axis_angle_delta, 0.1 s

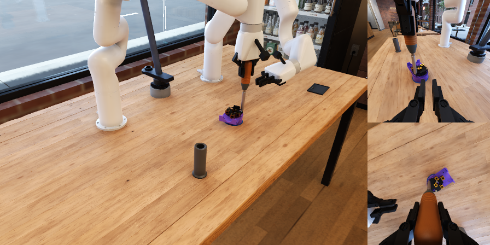R 435 58 227, 1 0 -100, -35 -94 0, 34. L 432 202 135, -33 -92 -22, -94 33 2, 13. Camera 1011 -902 645, -59 62 -51, 73 69 0

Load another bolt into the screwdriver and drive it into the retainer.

right position: 0.0 0.0 -0.7; rotation: 0.19 -0.96 -0.19 0.2; gripper: 0.0
left position: 0.0 0.0 0.0; gripper: 1.3
